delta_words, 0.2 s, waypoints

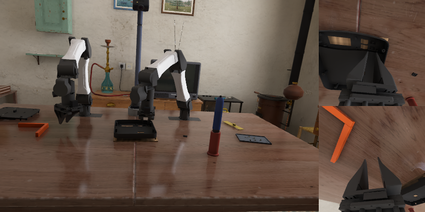R -428 340 996, 1 100 0, 55 -1 84, 31. L -47 342 1073, -2 99 14, 100 1 7, 20. Camera 386, 2 23 97, 100 -7 0

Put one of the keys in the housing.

R right 0 tipaway 0 L down 5 near 2 tipnear 1 close 3
